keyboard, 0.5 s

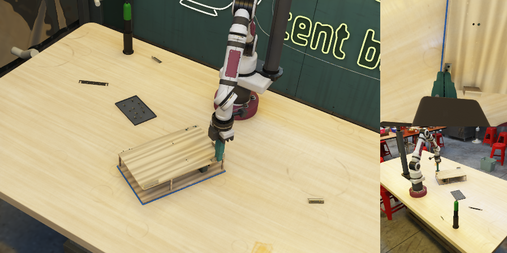R 159 1218 1239, 1 100 1, -51 0 86, 0. Camera 1301, 4 66 75, 100 -5 0

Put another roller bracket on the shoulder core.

> r1 z15
